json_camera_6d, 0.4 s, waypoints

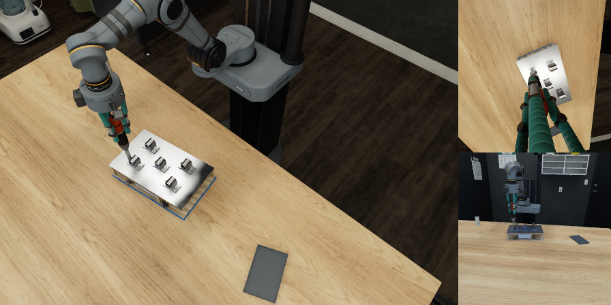R -324 -62 1067, 0 57 82, 21 -80 56, 33. Base. Camera 1080, 0 -56 -83
{"arm": {"position": [-0.324, -0.062, 1.067], "rotation": [-0.977, -0.177, 0.117, 0.212, -0.804, 0.556], "gripper": 0.033}, "base": [0.000, 0.000, 0.000]}

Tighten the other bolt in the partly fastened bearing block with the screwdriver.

{"arm": {"position": [-0.324, -0.063, 1.062], "rotation": [-0.977, -0.175, 0.120, 0.212, -0.805, 0.554], "gripper": 0.000}, "base": [0.000, 0.000, 0.000]}
